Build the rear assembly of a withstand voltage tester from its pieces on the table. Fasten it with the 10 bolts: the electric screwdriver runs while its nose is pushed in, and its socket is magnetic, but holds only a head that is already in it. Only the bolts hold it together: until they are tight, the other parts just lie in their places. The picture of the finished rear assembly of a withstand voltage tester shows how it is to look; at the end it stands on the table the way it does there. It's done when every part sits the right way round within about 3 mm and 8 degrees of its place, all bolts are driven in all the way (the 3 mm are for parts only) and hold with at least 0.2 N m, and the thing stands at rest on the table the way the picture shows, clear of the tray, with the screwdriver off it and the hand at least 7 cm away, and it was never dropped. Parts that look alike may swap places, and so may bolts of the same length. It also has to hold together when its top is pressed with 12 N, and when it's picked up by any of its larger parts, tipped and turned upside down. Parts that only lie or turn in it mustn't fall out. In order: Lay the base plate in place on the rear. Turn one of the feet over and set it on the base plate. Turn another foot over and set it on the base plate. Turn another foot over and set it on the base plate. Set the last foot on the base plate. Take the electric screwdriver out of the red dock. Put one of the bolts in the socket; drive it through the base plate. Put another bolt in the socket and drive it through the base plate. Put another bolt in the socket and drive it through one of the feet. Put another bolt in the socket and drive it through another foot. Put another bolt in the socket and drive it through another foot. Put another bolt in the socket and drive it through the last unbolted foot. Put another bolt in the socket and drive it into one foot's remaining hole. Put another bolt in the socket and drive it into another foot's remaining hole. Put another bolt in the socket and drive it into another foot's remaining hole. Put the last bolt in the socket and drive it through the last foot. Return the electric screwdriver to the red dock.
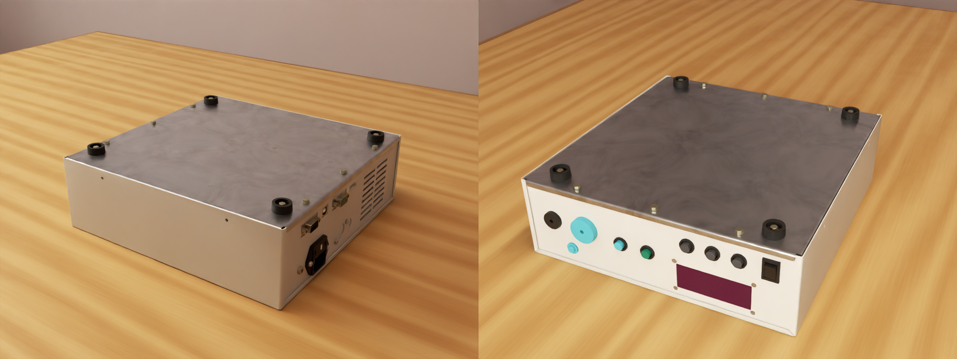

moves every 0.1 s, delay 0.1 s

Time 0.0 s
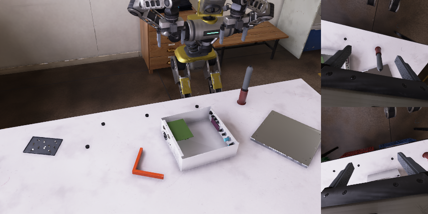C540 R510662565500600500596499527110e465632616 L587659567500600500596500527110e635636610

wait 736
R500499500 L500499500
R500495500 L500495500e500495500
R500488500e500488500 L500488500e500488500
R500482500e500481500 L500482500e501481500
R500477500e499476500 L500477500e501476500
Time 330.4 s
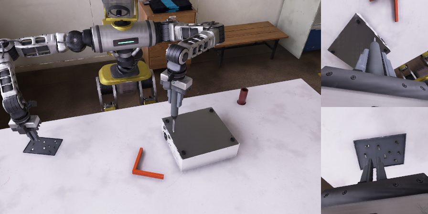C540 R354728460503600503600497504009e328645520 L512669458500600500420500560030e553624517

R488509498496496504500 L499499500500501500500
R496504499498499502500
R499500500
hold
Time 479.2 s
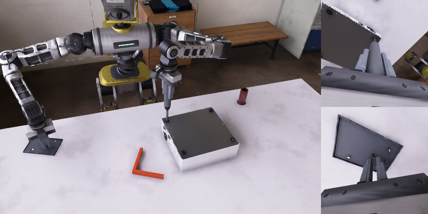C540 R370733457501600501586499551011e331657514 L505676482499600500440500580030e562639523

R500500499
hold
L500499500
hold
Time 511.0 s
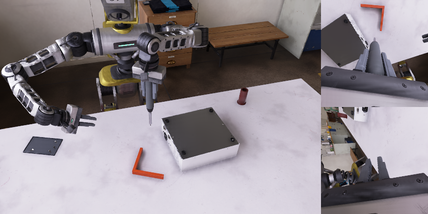C540 R421705467565563543452578459016e341662498 L494659453499600501406499534030e536623508

R472503493519528529500 L540502477500496499500
R472503494517529528500 L540506476499497500500
R473503494515530525500 L540512475499497500500
R474503493514531524500 L537515477500497500500
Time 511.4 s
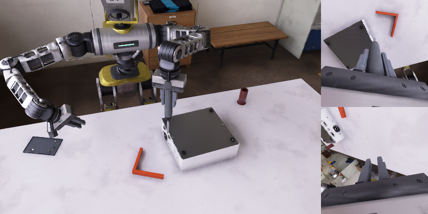C540 R409706464553578533416554507016e337657502 L512663442500600501404499528030e537626508

R473503493513533524500 L531516481500497500500
R473505493512535523500 L524514485
R476509494510537521500 L516509490499499499500
R478514494508538519500 L509504494
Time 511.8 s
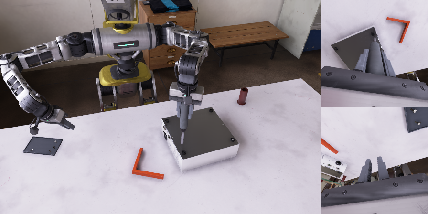C540 R399708461541588524418523553016e335655506 L521669437500600500403499526030e536630506

R481517494505538516500 L504501498
R483519494503539515500
R483521495502540516500
R482522496502541516500
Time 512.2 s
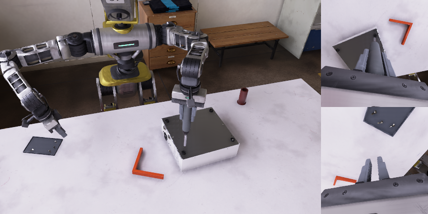C540 R390718458525597507467502594016e332654510 L523669436500600500403500526030e536630505

R482523496502542515500
R482521496502539514500e502500496
R484517497502534513500
R487513497501527511500
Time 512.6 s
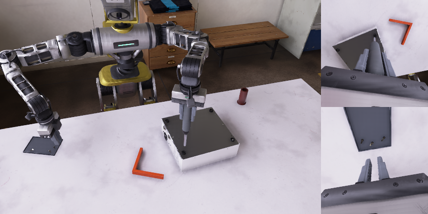C540 R384726457508600501517498599016e333654509 L522669436500600500403500526030e536629505

R491510499501518507500
R495506499500511504500
R498503500
hold
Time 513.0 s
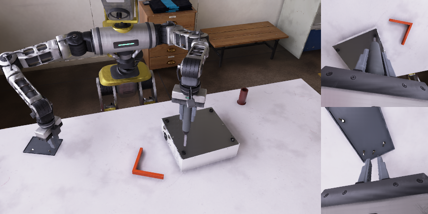C540 R381729456500600501535499594016e334656507 L523669436500600500403500526030e536630505

hold
hold
hold
hold
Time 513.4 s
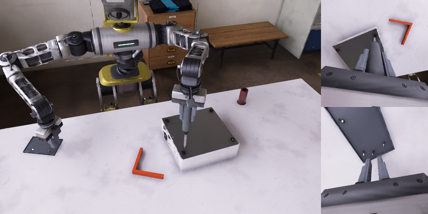C540 R381729456501600501535499594016e334656507 L522669436500600500403500526030e536630505

hold
hold
hold
hold
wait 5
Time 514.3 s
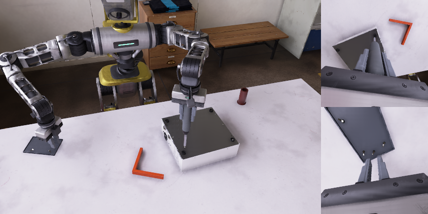C540 R381729456501600500535499594016e334656507 L522669436500600500403500526030e536630505

hold
hold
hold
hold
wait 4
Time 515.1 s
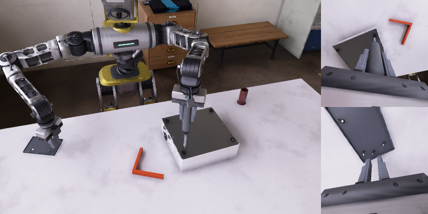C540 R381729456501600500535499594016e334656507 L522669436500600500403500526030e536630505

hold
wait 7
R498501501500501500500 L500501499
R495503502500502500500 L499506498
R491506504500504500500 L499510498
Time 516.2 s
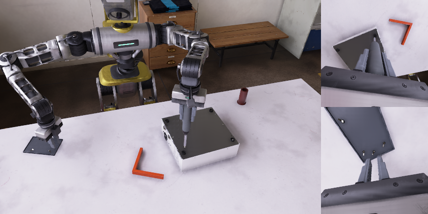C540 R381729456501600500536499593016e334655508 L522670436500600500403500526030e536630505

R489509504500505500500 L498513498
R491510504500504500500 L498512499
R495509503 L499508499
R498507501500501500500 L500504500
